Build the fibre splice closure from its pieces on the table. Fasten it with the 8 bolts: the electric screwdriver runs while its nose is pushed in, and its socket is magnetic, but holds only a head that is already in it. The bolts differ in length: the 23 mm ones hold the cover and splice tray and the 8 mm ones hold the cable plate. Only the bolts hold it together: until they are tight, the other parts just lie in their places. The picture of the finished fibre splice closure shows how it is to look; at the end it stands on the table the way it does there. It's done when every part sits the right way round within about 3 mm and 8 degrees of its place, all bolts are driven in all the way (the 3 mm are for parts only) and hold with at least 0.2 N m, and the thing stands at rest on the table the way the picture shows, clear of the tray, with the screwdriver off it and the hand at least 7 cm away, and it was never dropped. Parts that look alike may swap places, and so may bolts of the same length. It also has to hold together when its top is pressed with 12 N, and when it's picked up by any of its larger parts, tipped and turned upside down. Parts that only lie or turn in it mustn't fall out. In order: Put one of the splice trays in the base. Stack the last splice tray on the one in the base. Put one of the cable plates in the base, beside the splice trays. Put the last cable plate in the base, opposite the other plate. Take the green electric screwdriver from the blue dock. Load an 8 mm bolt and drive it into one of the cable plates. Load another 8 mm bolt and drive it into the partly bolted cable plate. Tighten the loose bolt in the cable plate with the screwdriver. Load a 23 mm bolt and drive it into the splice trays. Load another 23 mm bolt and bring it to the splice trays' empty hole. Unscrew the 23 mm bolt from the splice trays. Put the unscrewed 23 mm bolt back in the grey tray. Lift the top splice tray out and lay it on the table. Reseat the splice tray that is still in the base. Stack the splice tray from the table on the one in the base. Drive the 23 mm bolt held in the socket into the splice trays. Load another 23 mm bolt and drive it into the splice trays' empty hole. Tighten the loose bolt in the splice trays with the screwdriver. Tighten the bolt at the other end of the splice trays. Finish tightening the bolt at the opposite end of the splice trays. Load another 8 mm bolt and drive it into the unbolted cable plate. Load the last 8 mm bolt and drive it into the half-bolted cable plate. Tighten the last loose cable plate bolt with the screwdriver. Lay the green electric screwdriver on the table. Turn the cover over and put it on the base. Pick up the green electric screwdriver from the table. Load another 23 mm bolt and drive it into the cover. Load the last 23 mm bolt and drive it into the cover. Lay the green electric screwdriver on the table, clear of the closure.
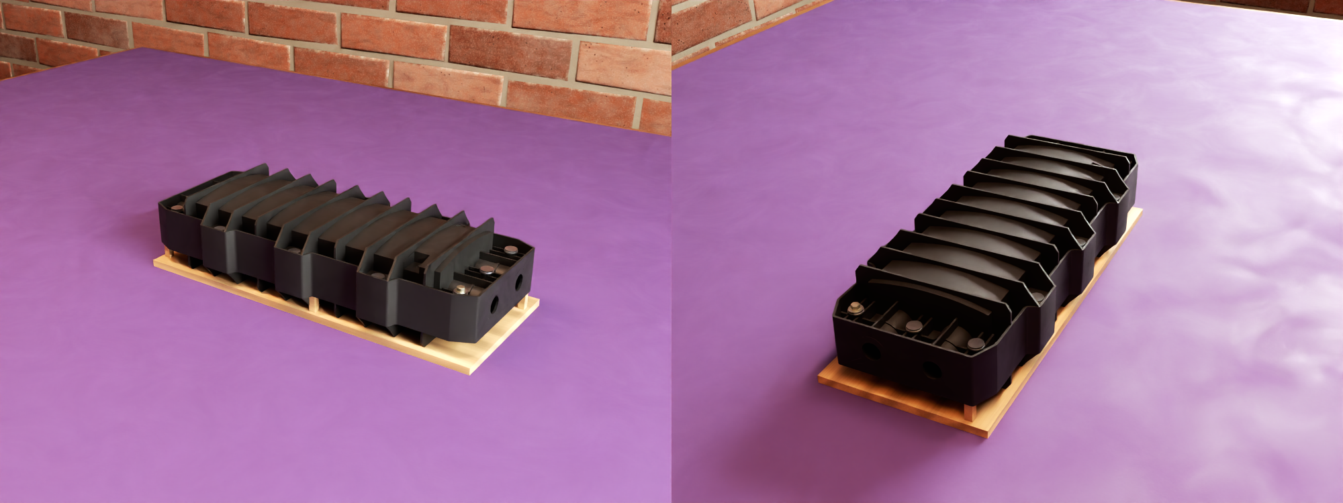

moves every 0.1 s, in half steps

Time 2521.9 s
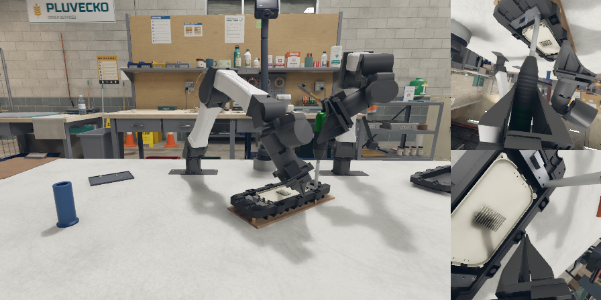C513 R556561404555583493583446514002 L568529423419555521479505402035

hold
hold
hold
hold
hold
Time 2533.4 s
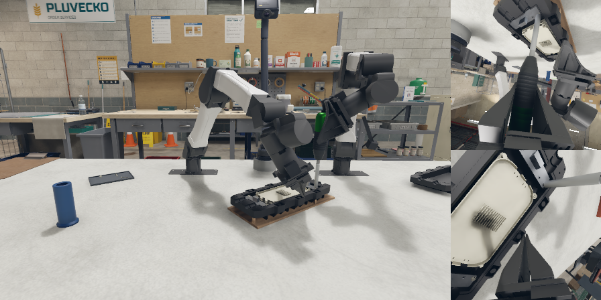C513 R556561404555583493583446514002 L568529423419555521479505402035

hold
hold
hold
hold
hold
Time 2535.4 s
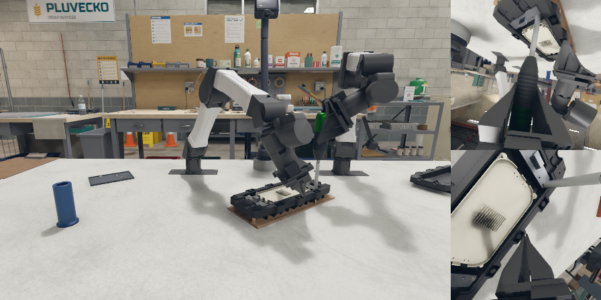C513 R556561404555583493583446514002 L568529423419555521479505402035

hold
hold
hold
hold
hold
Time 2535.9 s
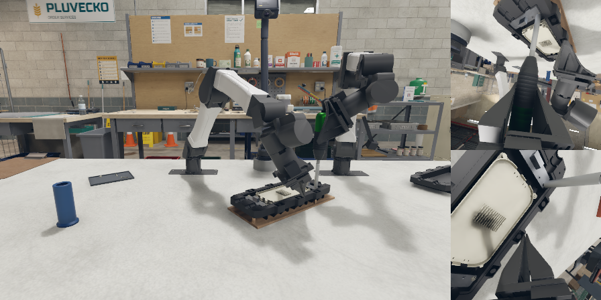C513 R556561404555583493583446514002 L568529423419555521479505402035

hold
hold
hold
hold
hold
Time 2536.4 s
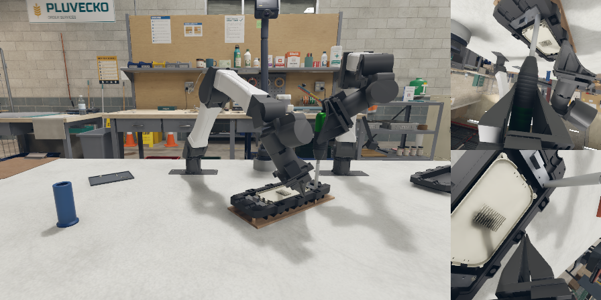C513 R556561404555583493583446514002 L568529423419555521479505402035

hold
hold
hold
hold
hold
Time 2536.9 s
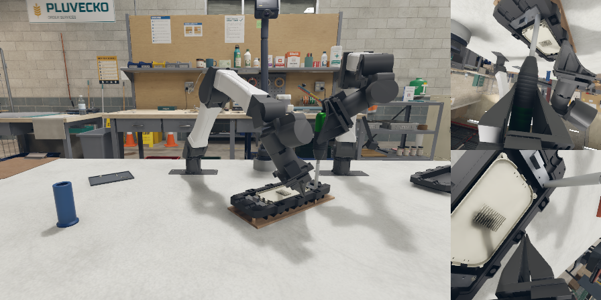C513 R556561404555583493583446514002 L568529423419555521479505402035

hold
hold
hold
hold
hold
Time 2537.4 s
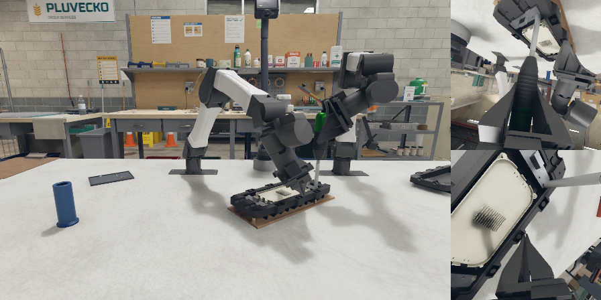C513 R556561404555583493583446514002 L568529423419555521479505402035

hold
hold
hold
hold
hold
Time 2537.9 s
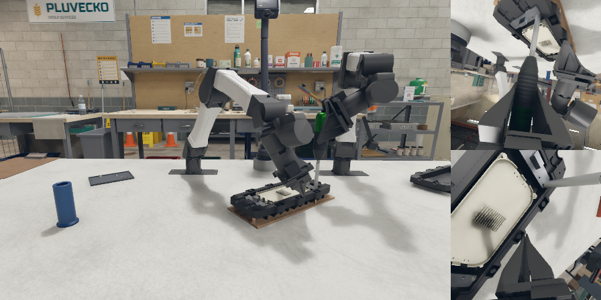C513 R556561404555583493583446514002 L568529423419555521479505402035

hold
hold
hold
hold
hold
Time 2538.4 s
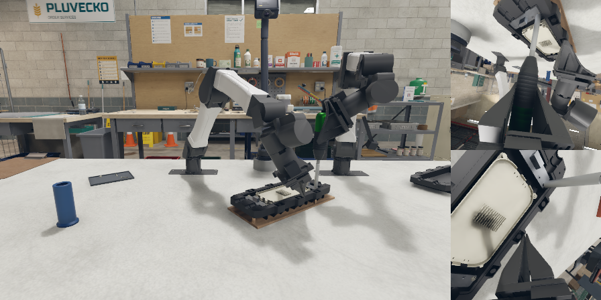C513 R556561404555583493583446514002 L568529423419555521479505402035

hold
hold
hold
hold
hold
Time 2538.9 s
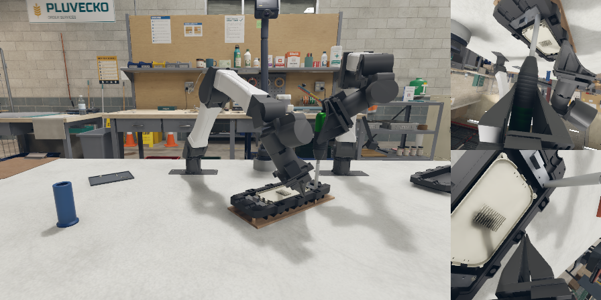C513 R556561404555583493583446514002 L568529423419555521479505402035

hold
hold
hold
hold
hold
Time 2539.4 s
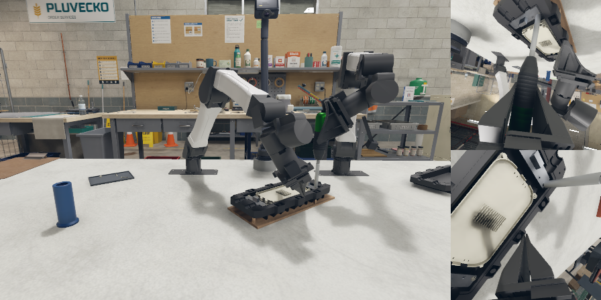C513 R556561404555583493583446514002 L568529423419555521479505402035

hold
hold
hold
hold
hold
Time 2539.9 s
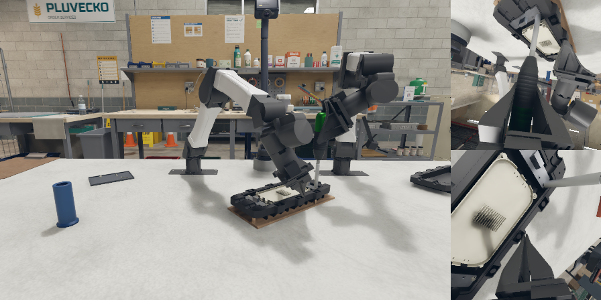C513 R556561404555583493583446514002 L568529423419555521479505402035

hold
hold
hold
hold
hold
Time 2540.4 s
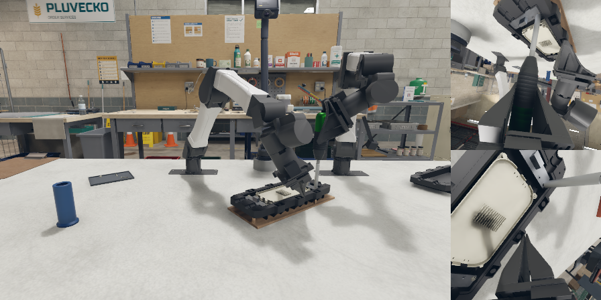C513 R556561404555583493583446514002 L568529423419555521479505402035

hold
hold
hold
hold
hold
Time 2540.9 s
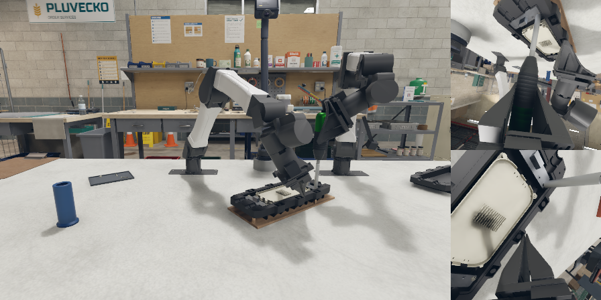C513 R556561404555583493583446514002 L568529423419555521479505402035

hold
hold
L488466496
L490454502486500514500
L490444508484500516500
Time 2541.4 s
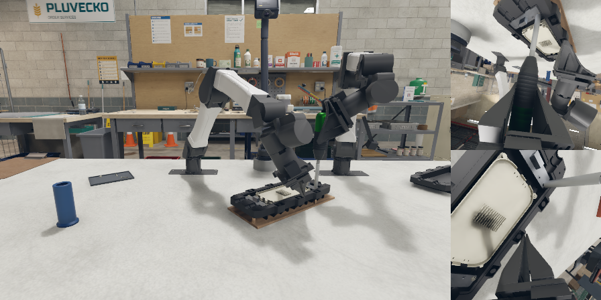C513 R556561404555583493583446514002 L568529423419555521479505402035

L492440508482500516500
L492436510480500516500
L490438510480502516500
L490444508
L490450506486502514500
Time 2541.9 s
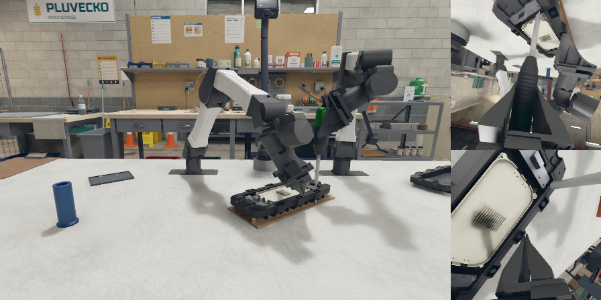C513 R556561404555583493583446514002 L568525424418555518479500402035

hold
hold
hold
hold
hold
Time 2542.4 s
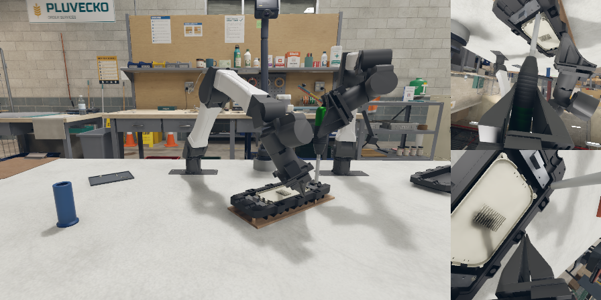C513 R556561404555583493583446514002 L568525424418555518479499402035

hold
hold
hold
hold
hold
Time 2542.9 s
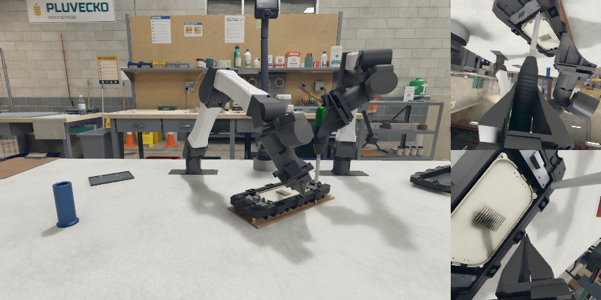C513 R556561404555583493583446514002 L568525424418555518479499402035

hold
hold
hold
hold
hold
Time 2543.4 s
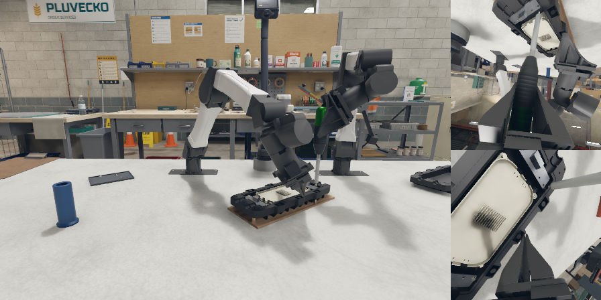C513 R556561404555583493583446514002 L568525424418555518479499402035

hold
hold
hold
hold
hold
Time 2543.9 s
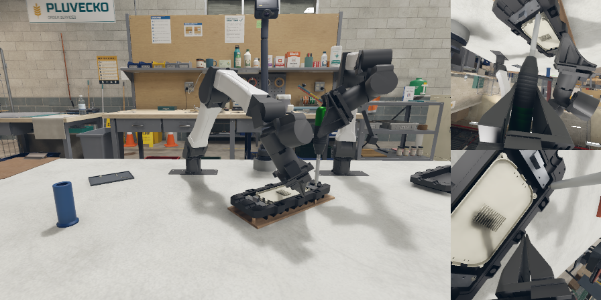C513 R556561404555583493583446514002 L568525424418555518479499402035

hold
hold
hold
hold
hold
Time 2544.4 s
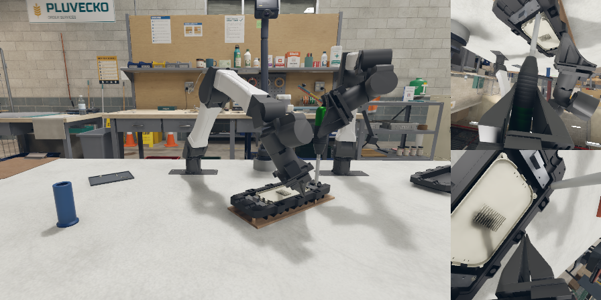C513 R556561404555583493583446514002 L568525424418555518479499402035

hold
hold
hold
hold
hold
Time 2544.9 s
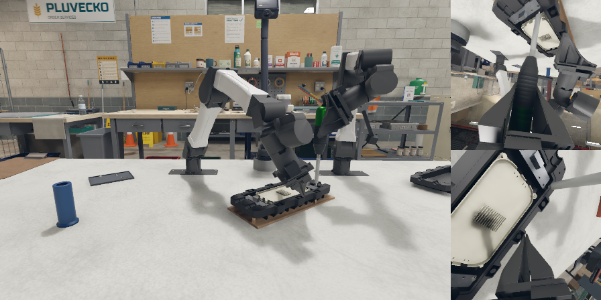C513 R556561404555583493583446514002 L568525424418555518479499402035

hold
hold
hold
hold
hold
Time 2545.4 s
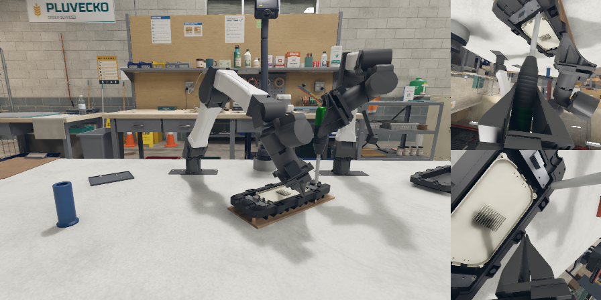C513 R556561404555583493583446514002 L568525424418555518479499402035

hold
hold
hold
hold
hold
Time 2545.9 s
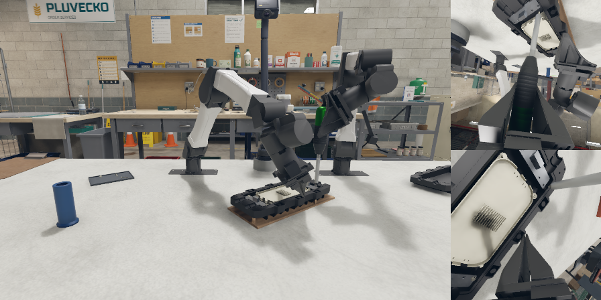C513 R556561404555583493583446514002 L568525424418555518479499402035

hold
hold
hold
hold
hold
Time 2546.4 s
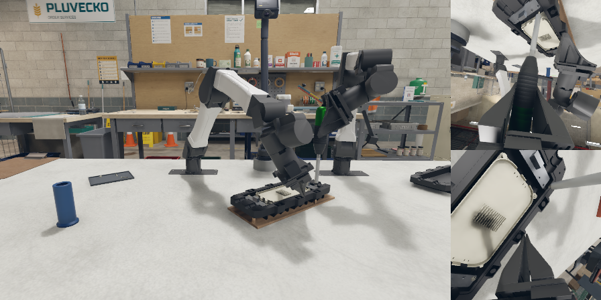C513 R556561404555583493583446514002 L568525424418555518479499402035

hold
hold
hold
hold
hold
